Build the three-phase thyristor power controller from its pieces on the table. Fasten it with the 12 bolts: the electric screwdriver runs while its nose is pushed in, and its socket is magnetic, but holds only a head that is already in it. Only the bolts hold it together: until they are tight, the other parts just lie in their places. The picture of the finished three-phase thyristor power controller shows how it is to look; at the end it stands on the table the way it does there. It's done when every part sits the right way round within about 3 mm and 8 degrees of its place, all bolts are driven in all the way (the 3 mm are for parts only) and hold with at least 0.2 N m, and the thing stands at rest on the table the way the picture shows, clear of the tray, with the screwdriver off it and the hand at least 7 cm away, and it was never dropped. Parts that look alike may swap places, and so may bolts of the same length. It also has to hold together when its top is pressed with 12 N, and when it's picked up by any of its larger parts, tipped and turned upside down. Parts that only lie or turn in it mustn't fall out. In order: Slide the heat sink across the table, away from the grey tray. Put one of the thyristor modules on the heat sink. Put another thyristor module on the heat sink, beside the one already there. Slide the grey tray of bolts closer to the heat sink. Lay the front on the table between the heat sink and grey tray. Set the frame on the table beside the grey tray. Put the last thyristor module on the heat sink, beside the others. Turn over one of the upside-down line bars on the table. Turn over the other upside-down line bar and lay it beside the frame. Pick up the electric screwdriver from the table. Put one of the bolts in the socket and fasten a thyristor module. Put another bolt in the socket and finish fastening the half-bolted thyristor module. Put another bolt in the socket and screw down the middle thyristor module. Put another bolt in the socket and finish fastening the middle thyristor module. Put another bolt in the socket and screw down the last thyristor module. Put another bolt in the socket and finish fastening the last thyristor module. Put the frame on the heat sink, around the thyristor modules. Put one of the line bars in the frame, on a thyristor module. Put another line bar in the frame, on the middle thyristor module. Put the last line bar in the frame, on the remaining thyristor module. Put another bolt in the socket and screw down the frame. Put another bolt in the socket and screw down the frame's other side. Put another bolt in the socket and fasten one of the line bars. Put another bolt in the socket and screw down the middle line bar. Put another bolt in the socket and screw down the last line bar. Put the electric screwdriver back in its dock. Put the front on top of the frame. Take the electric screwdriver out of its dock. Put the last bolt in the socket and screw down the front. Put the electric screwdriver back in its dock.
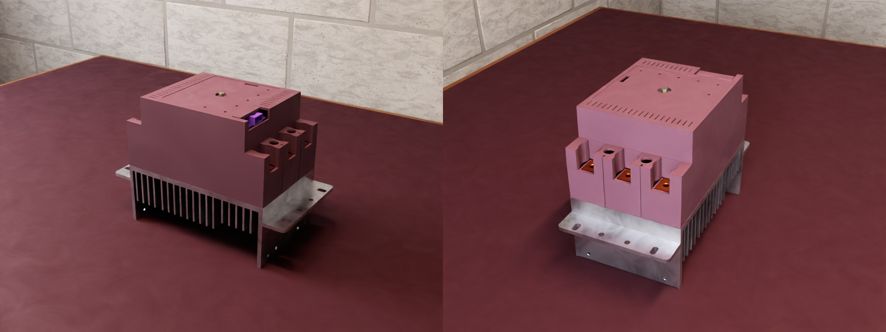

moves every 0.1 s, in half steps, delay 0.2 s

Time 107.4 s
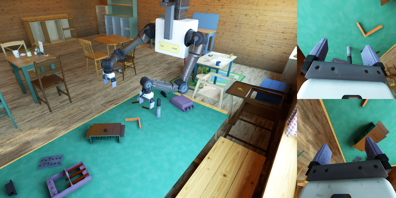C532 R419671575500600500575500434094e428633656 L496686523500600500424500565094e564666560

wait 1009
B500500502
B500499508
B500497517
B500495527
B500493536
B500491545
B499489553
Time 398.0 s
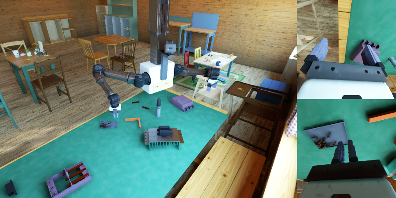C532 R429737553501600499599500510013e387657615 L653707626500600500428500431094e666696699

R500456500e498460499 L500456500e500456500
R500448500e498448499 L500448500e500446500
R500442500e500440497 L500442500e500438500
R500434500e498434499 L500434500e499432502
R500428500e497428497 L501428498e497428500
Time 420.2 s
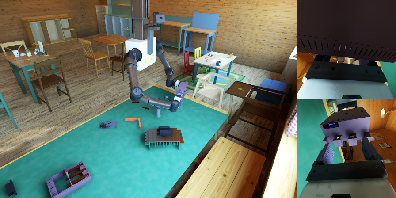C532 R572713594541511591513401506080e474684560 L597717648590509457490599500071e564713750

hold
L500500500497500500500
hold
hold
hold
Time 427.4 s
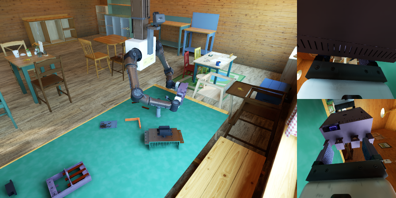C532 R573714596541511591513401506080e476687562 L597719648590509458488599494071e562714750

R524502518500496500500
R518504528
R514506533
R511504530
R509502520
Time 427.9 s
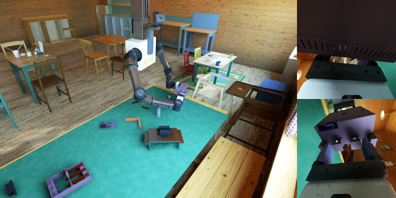C532 R578714599538510592513401506080e482688564 L597719648590509458488599494071e562714750

R507502511
R502502504
hold
hold
R500500503500500500460
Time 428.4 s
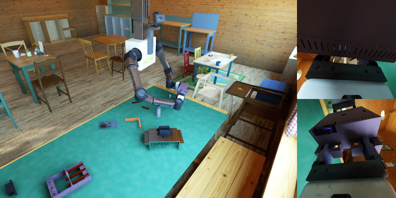C532 R580715604538510592513401506080e483689566 L597720649590509458488599494071e562714750

R500500503500500500460
R500500503500500500460
L500498497
R500500503500500500460
R500500503500500500490
R500500503500500500490
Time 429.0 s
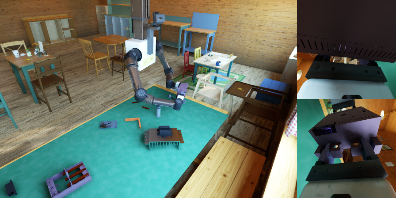C532 R579715604538510592513401505071e483689566 L597720649590509458488599494071e562714750

R500500503500500500490
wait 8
L500498497497500500514
L500500497500498500511
hold
L482498506e497502503
R503498503 L455496520
L436496530
L428494531
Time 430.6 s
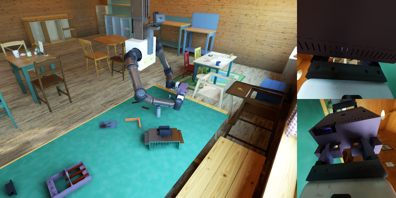C532 R579715604538510592513401506071e483689566 L597719648590509458488599494078e562714750

L447494521
L477498509
hold
hold
hold
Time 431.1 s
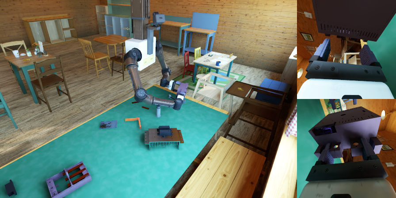C532 R579715604538511592513401506071e483689566 L582718655590509458487599494082e555716755

hold
hold
hold
R500498500
hold
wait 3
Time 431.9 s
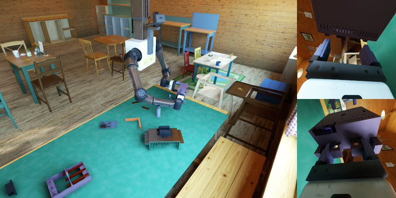C532 R580715604538511592513401506071e483689566 L583718655590509458488599494082e555716755

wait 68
R495496488
R489494473
R482488456
R478480448
R487456466e484474476
R498428496
R509408518
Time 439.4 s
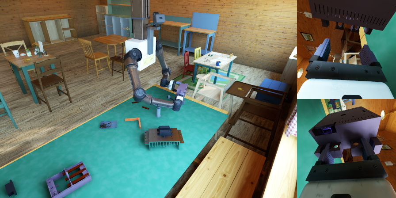C532 R576713596538511592513401506071e480687564 L583718655590509458488599494082e555716755

R511402522
R509402520e502464478
R509402518
R510402519
R510404519
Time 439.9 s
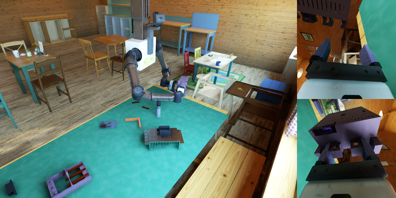C532 R577691599538511592513401506071e478679557 L583718655590509458488599494082e555716755

R509416518
R507432514
R505460509e509482492
R502482504
hold
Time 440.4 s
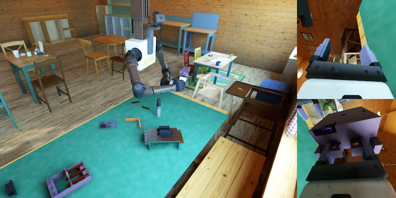C532 R579670603538511592513401506071e481670554 L583718655590509458488599494082e555716755

hold
hold
B501500499
B507499492
B518497480
B531495465
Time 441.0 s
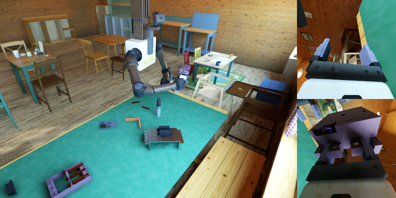C532 R580667604538511592513401506071e481669553 L583718655590509458488599494082e555717755

B543494452
B553494441
B560495434
B564498429
B565501429
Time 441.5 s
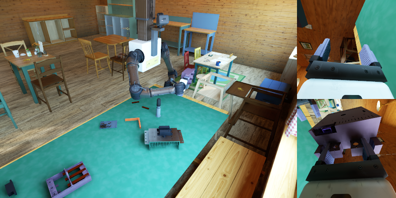C532 R580667580550511586514401504071e475669543 L590718630584509446487599496082e576717733

B562504431
B556507438
B547509446
B536508458
B524506471
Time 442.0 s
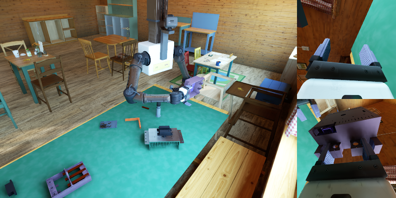C532 R577666539570511570514401501071e466669530 L599718585568509427486599499082e612717689

B511503487
hold
hold
hold
hold
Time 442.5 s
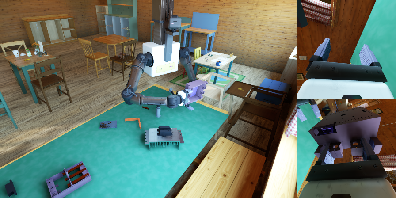C532 R575667527576511564514401500071e464669528 L601718571561509421486599501082e623717673

hold
hold
hold
hold
hold
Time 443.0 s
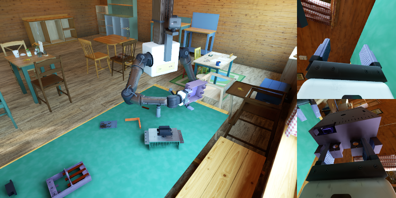C532 R575667528576511564515401500071e464669528 L601718572561509421486599501082e623717673

hold
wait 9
R494496495494500501500
R480492486479502503500
R463486472462502505500
R448482459445502507500
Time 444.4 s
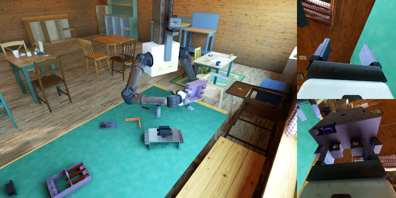C532 R575667528576511564515401500071e464668528 L601718572561509421486599501082e623717673

R437486450438502509500
R428494446436500512500
R421500442437496513500e444444505
R416498438436494514500
R413496436438492516500
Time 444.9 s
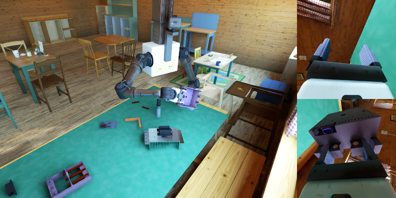C532 R561664517574547547524415548071e452655526 L601718572561509421486599501082e623717673

R409494437441490518500
R406496441445490519500
R407496443448488519500
R407494446449486520500
R403490448451486524500e450470529
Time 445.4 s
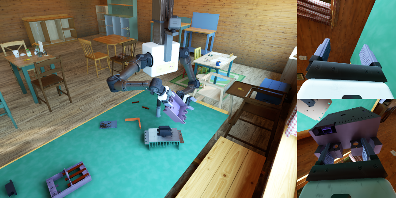C532 R537664501560578516529460587071e438644530 L601718572561509421486599501082e623717673

R402486450453486526500
R402486452454484527500
R399486455457484530500
R398486460460484529500
R397484464460482532500
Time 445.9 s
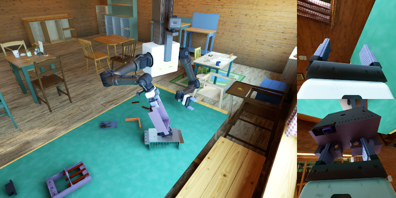C532 R514662488543589487521504598071e425637538 L601718572561509421486599501082e623717673

R396482468462482533500
R395480470463484535500
R393482476465484539500
R390484482466482542500
R389484486467482543500
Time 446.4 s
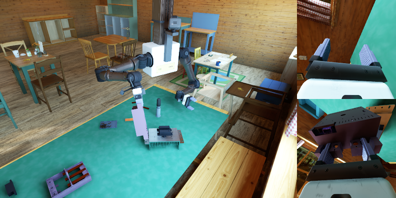C532 R487658479521589459499542591071e413633549 L601718572561509421486599501082e623717673

R388486491470482545500
R389488496470484548500
R389490502473484551500
R390492510474484554500
R392496517477484556500e467472577
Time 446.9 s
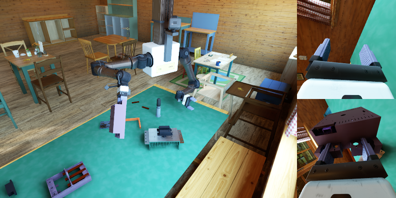C532 R455654475494574433461560570071e402628565 L601718572561509421486599501082e623717673

R394502524477484559500
R402510530479486560500
R404520540482488563500
R415530543486490561500e487482559
R428544547488492558500
